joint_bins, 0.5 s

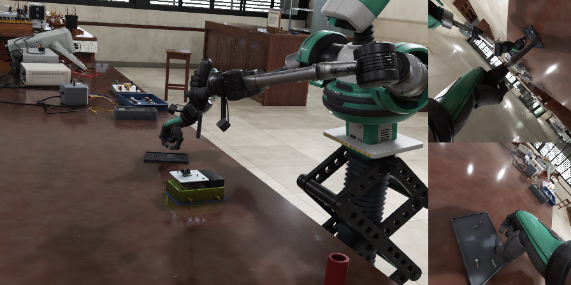R joints 60 48 -64 95 26 -98 108, 563 -316 21, 6 -2 -100, 38 -92 5, 3, tips 18 33 107, 18 60 108, 7 43 74, -10 40 66, -21 39 59. L joints 116 37 -118 79 19 46 -20, 638 5 297, 70 -72 -5, 71 68 17, 0, tips 36 -63 103, 20 -36 70, 5 -35 70, -9 -30 67, -21 -29 65. Torso joints 208. Base. Camera 1105 1400 540, -37 -89 -26, -93 36 8

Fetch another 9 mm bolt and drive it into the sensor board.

127 128 128 127 128 129 128 7 128 128 128 128 128 128 128 128 128 128 128 128 128 128 128 135 121 121 121 123 141 138 0 128 128 128 128 128 128 128 128 128 128 128 128 128 128 128 129 128 128 128
